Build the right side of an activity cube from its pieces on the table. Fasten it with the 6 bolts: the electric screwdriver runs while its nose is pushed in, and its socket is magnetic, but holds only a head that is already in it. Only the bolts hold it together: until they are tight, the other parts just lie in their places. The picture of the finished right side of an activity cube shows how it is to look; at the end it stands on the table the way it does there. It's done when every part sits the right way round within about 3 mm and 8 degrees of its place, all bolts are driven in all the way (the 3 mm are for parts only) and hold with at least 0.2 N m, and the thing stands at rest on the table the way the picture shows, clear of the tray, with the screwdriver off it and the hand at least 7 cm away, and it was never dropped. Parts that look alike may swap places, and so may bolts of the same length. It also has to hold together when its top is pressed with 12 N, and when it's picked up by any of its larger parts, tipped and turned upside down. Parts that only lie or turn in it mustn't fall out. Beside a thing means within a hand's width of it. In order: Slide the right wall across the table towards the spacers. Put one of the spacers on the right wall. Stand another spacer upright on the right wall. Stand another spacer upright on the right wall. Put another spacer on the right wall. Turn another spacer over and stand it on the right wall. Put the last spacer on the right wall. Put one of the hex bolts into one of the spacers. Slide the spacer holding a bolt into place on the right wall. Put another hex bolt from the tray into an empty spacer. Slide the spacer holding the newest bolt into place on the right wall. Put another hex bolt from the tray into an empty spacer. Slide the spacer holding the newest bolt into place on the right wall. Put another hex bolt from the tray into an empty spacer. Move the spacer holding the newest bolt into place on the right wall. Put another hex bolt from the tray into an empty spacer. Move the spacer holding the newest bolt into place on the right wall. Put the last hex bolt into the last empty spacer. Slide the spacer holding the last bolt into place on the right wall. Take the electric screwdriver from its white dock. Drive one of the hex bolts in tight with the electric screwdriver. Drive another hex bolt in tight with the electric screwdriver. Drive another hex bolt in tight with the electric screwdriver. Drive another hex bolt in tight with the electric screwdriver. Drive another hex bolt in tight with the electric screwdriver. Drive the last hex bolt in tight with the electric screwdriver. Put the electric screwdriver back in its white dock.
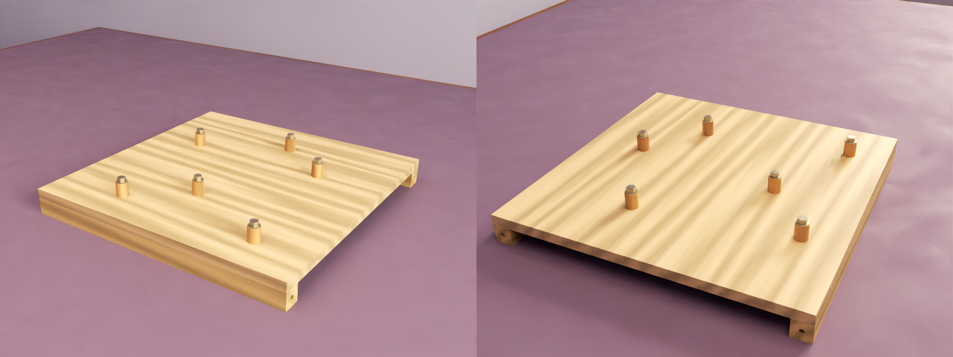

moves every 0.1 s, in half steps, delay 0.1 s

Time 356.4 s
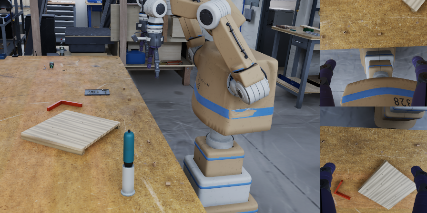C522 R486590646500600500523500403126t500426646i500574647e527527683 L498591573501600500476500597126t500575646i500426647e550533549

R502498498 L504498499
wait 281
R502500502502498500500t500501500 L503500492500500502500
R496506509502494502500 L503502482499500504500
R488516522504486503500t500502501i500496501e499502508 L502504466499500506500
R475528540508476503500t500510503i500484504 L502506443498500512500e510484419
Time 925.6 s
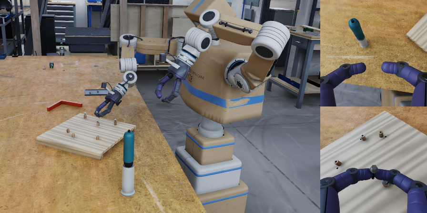C522 R438656594442558443441519579002t500490630i500509630e465590683 L507601515452585479460500592023t500520630i500481631e588546506

R514498403509484533500
R512498409506490524500
R511500421503494514500
R507508445502496507500
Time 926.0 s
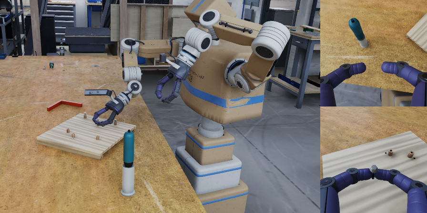C522 R441656573437549440432501573002t500490630i500509630e469593664 L507601515452585479460500592023t500520630i500481631e588546506

R503516469
R500512489
hold
hold
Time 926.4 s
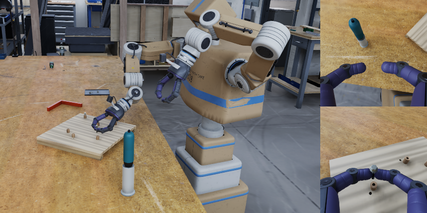C522 R441659567437549440431499572002t500490630i500509630e471595660 L507601515452585479460500592023t500520630i500481631e588546506

hold
hold
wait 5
Rt500501500
hold
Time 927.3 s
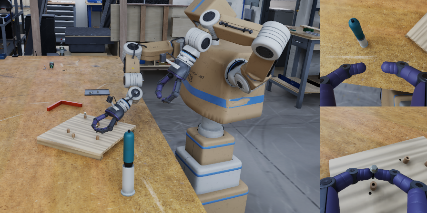C522 R441659567437549440431500572002t500490630i500509630e471595660 L507601515452585479460500592023t500520630i500481631e588546506

hold
hold
hold
hold
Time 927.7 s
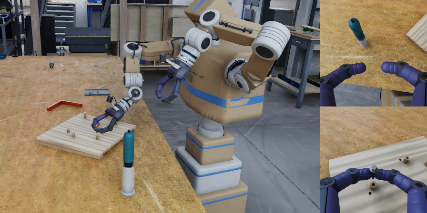C522 R441659567437549440431500572002t500490630i500509630e471595660 L507601515452585479460500592023t500520630i500481631e588546506

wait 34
R502498505
R506502508
R507506511
R505510510
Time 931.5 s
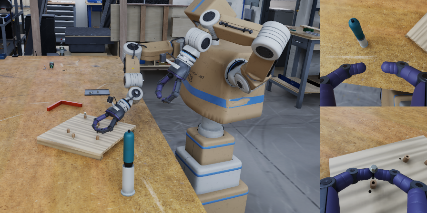C522 R442660568437549440431500572002t500490630i500509630e471595660 L507601515452585479460500592023t500520630i500481631e588546506

R502510507
R503508503
hold
R501500503
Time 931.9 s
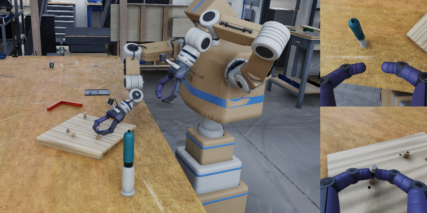C522 R442662569437549440431500572002t500490630i500509630e471596660 L507601515452585479460500592023t500520630i500481631e588546506

hold
hold
R501496503
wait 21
R501498503t500502499
R500502500
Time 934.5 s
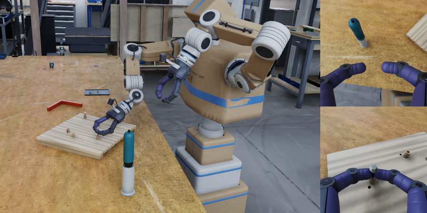C522 R442662569437549440431500572002t500490630i500509630e471596660 L507601515452585479460500592023t500520630i500481631e588546506

R500504500
R500504500t500501499
R499502502
hold
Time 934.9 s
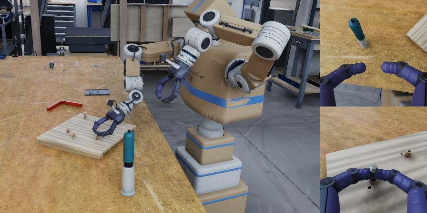C522 R442663568437549440431500572002t500490630i500509630e472597660 L507601515452585479460500592023t500520630i500481631e588546506

hold
hold
hold
hold
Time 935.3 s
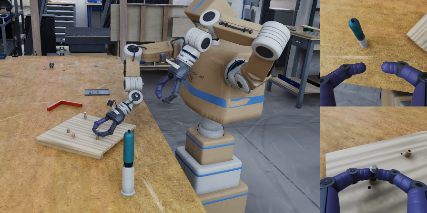C522 R442663568437549440431500572002t500490630i500509630e472597660 L507601515452585479460500592023t500520630i500481631e588546506

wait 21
R501498503
hold
hold
R501498503
hold
hold
hold
hold
hold
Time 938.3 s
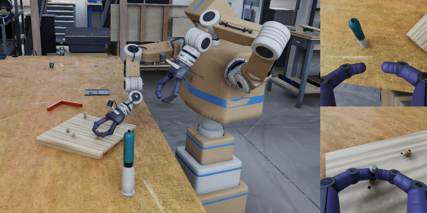C522 R442664568437549440431500572002t500490630i500509630e472597660 L507601515452585479460500592023t500520630i500481631e588546506

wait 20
R501498503
R501500503
Ri500499500
Rt500499500i500501500
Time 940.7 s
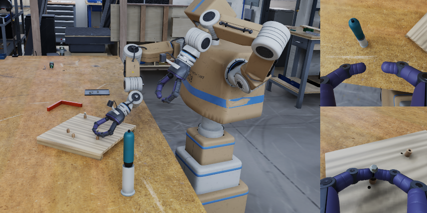C522 R442664568437549440431500572002t500490630i500509630e472597660 L507601515452585479460500592023t500520630i500481631e588546506

Rt500497500i500503500
Rt500495500i500505500
Rt500491500i500509500
Ri500508500
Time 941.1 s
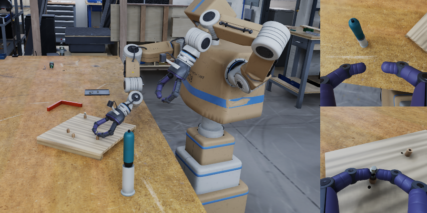C522 R442664568437549440431500572010t500486630i500512630e472597660 L507601515452585479460500592023t500520630i500481631e588546506

hold
hold
hold
hold
R501500503
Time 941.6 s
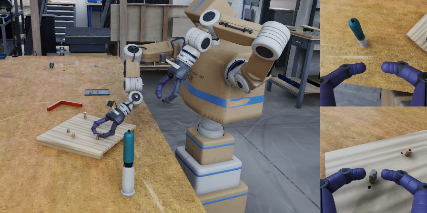C522 R442664568437549440431500572023t500480630i500519630e472597660 L507601515452585479460500592023t500520630i500481631e588546506

R501502503
R501508503
R499512502
R500512500
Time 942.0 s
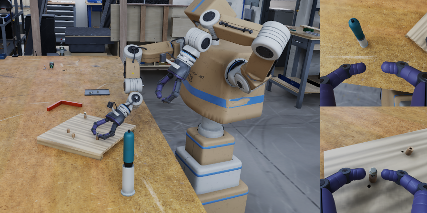C522 R441666568437549440431500572023t500480630i500519630e472598659 L507601515452585479460500592023t500520630i500481631e588546506

R502508501
R501504503
hold
hold
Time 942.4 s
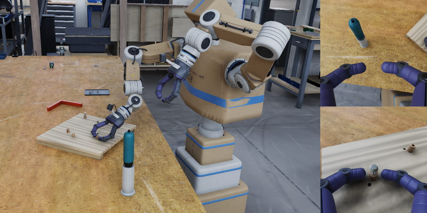C522 R441668568437549440431500572023t500480630i500519630e472599659 L507601515452585479460500592023t500520630i500481631e588546506

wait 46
Rt500502500i500499500
hold
Rt500504499i500496499
hold
Ri500497499
Rt500501500i500498499
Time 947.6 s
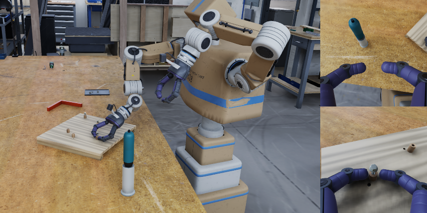C522 R441668568437549440431500572015t500484629i500515629e472599659 L507601515452585479460500592023t500520630i500481631e588546506

Rt500501500i500498499
Rt500502500
Ri500498500
hold
Rt500502500i500498500
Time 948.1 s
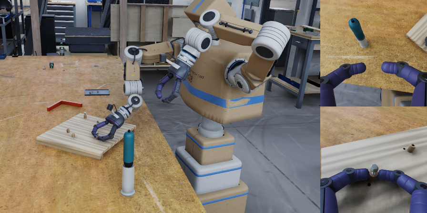C522 R441668568437549440431500572011t500486629i500514629e472599659 L507601515452585479460500592023t500520630i500481631e588546506

hold
Ri500498499
R501494503t500502499i500497499
R501488503
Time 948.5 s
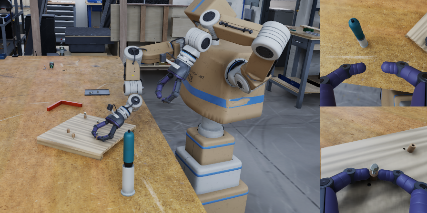C522 R441668568437549440431500572010t500487630i500513629e472599659 L507601515452585479460500592023t500520630i500481631e588546506

R501482503
R501480503
R505482504
R511488504
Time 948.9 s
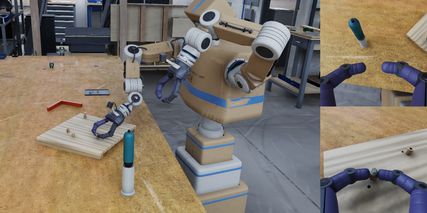C522 R442664568437549440431500572010t500487629i500513629e472598660 L507601515452585479460500592023t500520630i500481631e588546506

R515492505
R516496508
R513500507
R507506505
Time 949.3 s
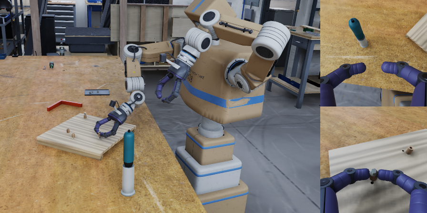C522 R444664569437549440431500572010t500487629i500513629e472597660 L507601515452585479460500592023t500520630i500481631e588546506

R503510503
R501510503
R502508501
R501508503
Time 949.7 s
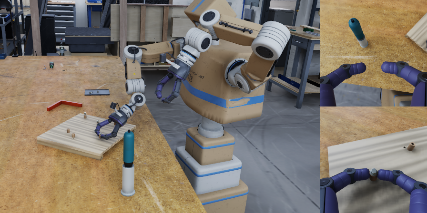C522 R445667569437549440431500572010t500487629i500513629e472599659 L507601515452585479460500592023t500520630i500481631e588546506

Rt500501500i500499500
Rt500499500i500501500
Rt500497500i500502500
Rt500495500i500504500
